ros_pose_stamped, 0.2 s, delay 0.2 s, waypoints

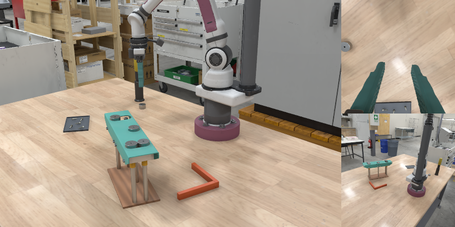R 137 -276 169, 0 2 -100, 65 76 1, 44. Camera 1021 874 600, -62 -69 -36, -74 67 -2
pose: {position: {x: 0.1371, y: -0.2755, z: 0.1690}, orientation: {x: -0.344, y: -0.939, z: -0.009, w: 0.005}}
gripper: {position: 0.0440}

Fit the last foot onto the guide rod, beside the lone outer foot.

pose: {position: {x: 0.1081, y: -0.3139, z: 0.1467}, orientation: {x: -0.347, y: -0.938, z: 0.001, w: 0.008}}
